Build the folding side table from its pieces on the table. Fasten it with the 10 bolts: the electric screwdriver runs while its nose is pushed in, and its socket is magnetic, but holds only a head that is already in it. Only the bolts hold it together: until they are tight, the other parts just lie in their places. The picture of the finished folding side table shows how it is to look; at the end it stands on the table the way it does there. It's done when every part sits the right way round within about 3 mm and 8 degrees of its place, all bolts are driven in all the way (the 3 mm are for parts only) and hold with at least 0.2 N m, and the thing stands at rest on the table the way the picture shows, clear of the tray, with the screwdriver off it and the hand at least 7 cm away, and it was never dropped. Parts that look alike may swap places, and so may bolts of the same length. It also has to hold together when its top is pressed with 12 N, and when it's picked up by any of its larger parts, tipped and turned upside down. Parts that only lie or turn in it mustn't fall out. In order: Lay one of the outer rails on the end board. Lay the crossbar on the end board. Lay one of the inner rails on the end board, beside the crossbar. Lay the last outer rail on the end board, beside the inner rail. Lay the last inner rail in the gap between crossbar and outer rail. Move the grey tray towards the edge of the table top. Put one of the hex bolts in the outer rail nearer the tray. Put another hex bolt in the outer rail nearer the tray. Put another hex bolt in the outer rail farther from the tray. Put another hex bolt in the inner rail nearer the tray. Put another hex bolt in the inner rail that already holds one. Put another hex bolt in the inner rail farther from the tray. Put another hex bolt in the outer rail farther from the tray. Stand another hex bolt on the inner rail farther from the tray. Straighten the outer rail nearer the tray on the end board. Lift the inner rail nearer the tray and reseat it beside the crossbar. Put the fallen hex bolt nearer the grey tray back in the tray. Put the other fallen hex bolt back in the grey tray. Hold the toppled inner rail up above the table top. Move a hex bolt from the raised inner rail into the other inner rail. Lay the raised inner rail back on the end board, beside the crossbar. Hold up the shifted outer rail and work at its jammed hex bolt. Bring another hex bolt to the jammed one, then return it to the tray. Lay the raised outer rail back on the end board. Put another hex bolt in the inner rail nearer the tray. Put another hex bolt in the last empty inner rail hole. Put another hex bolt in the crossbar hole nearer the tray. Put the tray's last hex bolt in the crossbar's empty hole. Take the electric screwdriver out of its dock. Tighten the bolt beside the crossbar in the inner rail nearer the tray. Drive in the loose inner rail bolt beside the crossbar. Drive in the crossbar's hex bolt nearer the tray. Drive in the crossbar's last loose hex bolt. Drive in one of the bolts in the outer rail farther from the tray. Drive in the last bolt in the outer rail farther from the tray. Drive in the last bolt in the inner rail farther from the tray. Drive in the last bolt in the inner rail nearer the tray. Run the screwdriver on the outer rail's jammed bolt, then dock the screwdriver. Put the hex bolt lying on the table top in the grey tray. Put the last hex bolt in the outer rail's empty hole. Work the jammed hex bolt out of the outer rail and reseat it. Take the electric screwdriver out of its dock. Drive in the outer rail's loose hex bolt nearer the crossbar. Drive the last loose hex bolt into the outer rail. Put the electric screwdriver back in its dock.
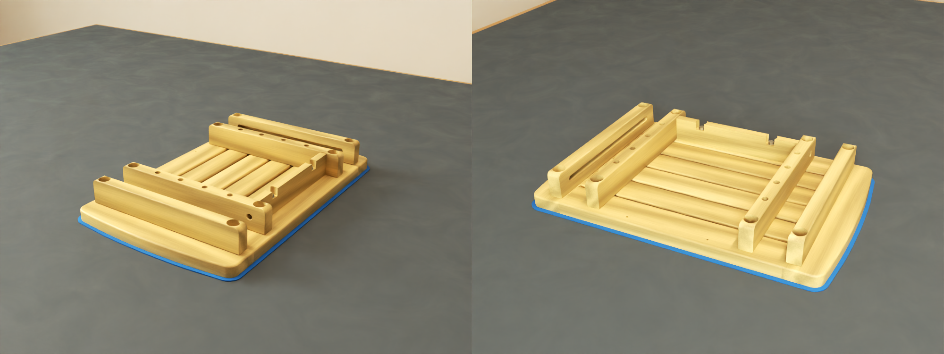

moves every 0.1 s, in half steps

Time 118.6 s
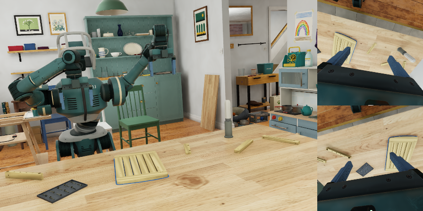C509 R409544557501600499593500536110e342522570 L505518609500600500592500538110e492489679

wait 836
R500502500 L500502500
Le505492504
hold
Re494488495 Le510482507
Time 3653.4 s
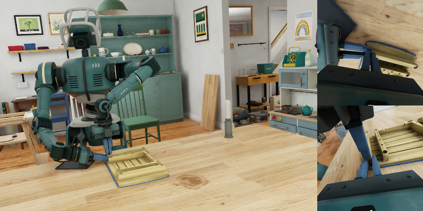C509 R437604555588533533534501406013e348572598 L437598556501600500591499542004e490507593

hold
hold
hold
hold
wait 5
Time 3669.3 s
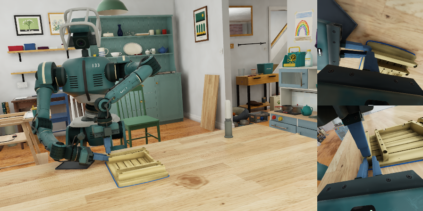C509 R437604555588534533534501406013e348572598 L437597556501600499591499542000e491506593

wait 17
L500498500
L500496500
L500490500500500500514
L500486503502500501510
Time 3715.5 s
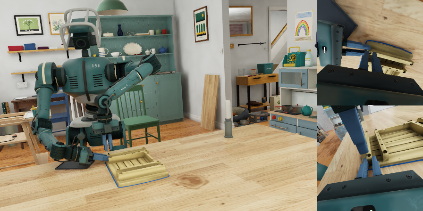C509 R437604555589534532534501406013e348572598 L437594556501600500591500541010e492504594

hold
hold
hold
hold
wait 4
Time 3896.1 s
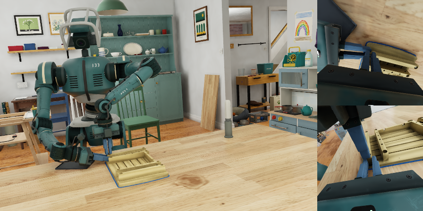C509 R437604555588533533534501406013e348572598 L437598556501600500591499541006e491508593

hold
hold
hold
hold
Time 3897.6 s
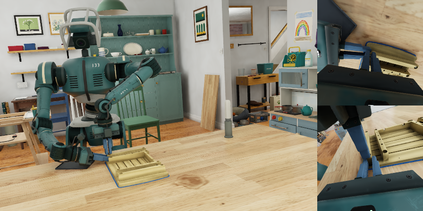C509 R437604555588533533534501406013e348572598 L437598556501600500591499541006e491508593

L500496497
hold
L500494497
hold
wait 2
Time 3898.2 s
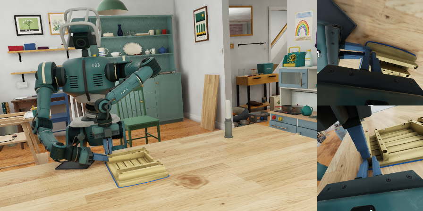C509 R437604555588533533534501406013e348572598 L437598556501600500591499541006e491508593

hold
hold
hold
hold
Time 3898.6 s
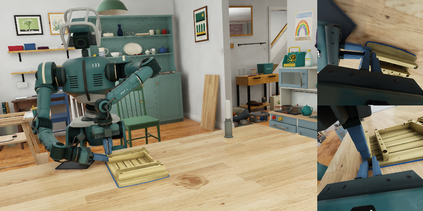C509 R437604555588533533534501406013e348572598 L437598556501600500591499541006e491508593

hold
hold
hold
hold
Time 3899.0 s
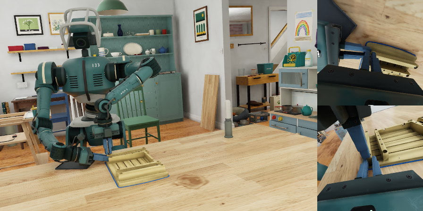C509 R437604555588533533534501406013e348572598 L437598556501600500591499541006e491508593

hold
hold
hold
hold
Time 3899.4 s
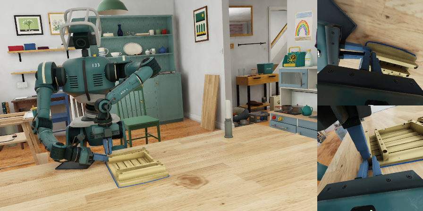C509 R437604555588533533534501406013e348572598 L437598556501600500591499541006e491508593

hold
hold
hold
hold
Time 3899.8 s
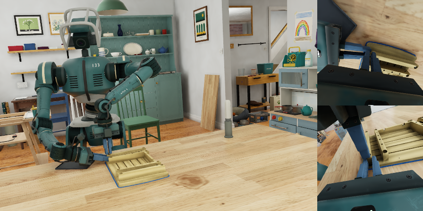C509 R437604555588533533534501406013e348572598 L437598556501600500591499541006e491508593

hold
hold
hold
hold
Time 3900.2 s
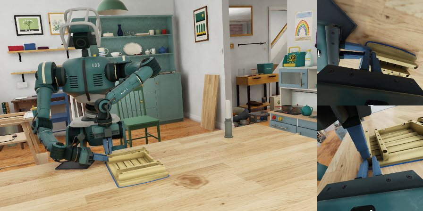C509 R437604555588533533534501406013e348572598 L437598556501600500591499541006e491508593

hold
hold
hold
hold
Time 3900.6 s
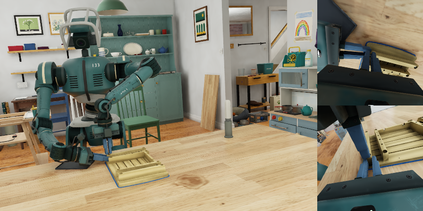C509 R437604555588533533534501406013e348572598 L437598556501600500591499541006e491508593

hold
hold
hold
hold
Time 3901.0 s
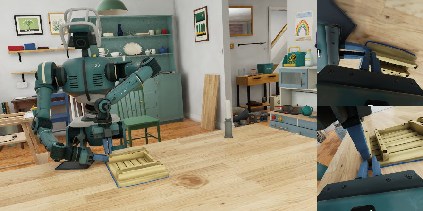C509 R437604555589533533534501406013e348572598 L437598556501600500591499541006e491508593

hold
hold
hold
hold
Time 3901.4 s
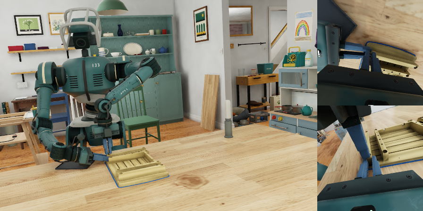C509 R437604555589533533534501406013e348572598 L437598556501600500591499541006e491508593

hold
hold
hold
hold
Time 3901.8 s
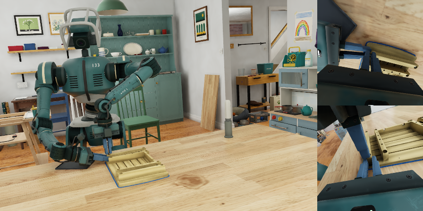C509 R437604555588533533534501406013e348572598 L437598556501600500591499541006e491508593

hold
hold
hold
hold
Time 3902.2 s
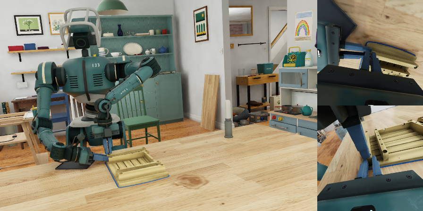C509 R437604555589533533534501406013e348572598 L437598556501600500591499541006e491508593

hold
hold
hold
hold
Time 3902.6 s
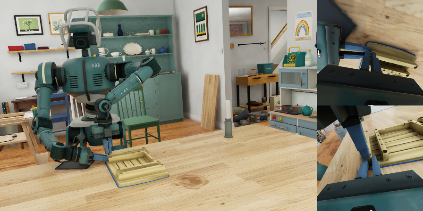C509 R437604555588533533534501406013e348572598 L437598556501600500591499541006e491508593

hold
hold
hold
hold
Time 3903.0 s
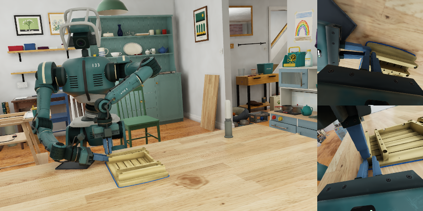C509 R437604555589533533534501406013e348572598 L437598556501600500591499541006e491508593

hold
hold
hold
hold
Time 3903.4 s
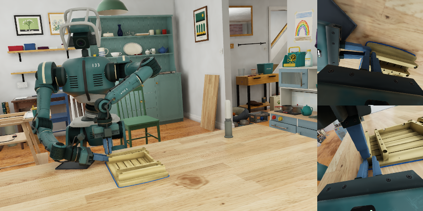C509 R437604555588533533534501406013e348572598 L437598556501600500591499541006e491508593

hold
hold
R499516502
L500496497
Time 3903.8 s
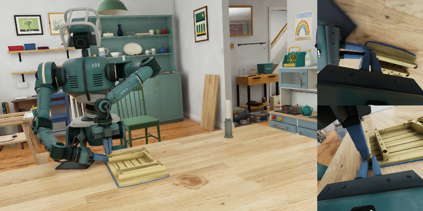C509 R437604555588533533534501406013e348572598 L437598556501600500591499541006e491508593

L500496497497498500500
hold
hold
hold
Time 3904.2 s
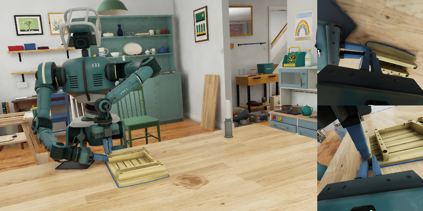C509 R437604555588533533534501406013e348572598 L437598556501600500591499542006e491508593

hold
hold
hold
L498496499
hold
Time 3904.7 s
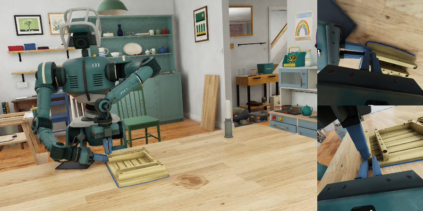C509 R437604555588533533534501406013e348572598 L437598556501600499591499542006e491508593

hold
hold
hold
hold
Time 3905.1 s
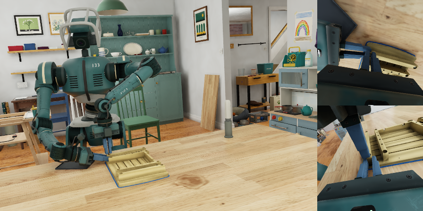C509 R437604555588533533534501406013e348572598 L437598556501600499591499542006e491507593

L500496497500502500500
hold
hold
hold
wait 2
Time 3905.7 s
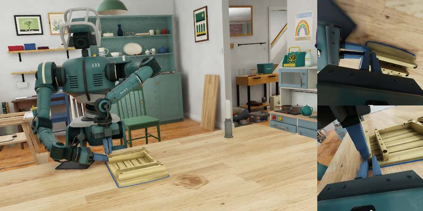C509 R437604555588533533534502406013e348571598 L437598556501600500591499542006e491507593

hold
hold
hold
hold
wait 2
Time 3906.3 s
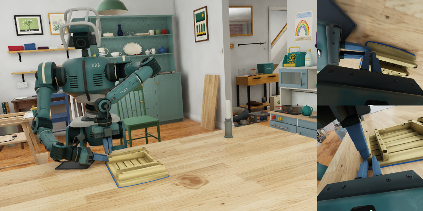C509 R437604555588533533534502406013e348571598 L437598556501600500591499542006e491507593

hold
hold
hold
hold
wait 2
